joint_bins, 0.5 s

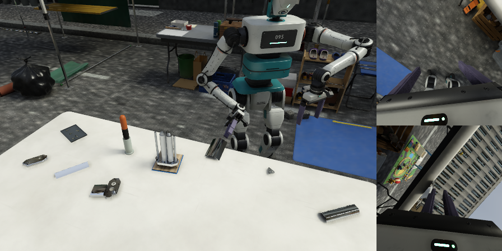R joints -12 31 -41 98 99 74 -9, 430 -340 35, 86 -51 -2, 28 45 85, 24. L joints 89 29 -105 100 -94 75 -89, 441 103 89, 0 0 -100, 32 -95 0, 126. Torso joints 375. Base. Camera 1510 -697 887, -81 10 -58, 14 99 -2

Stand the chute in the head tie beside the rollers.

142 121 123 96 123 126 146 48 128 128 128 128 128 128 128 251 128 128 128 128
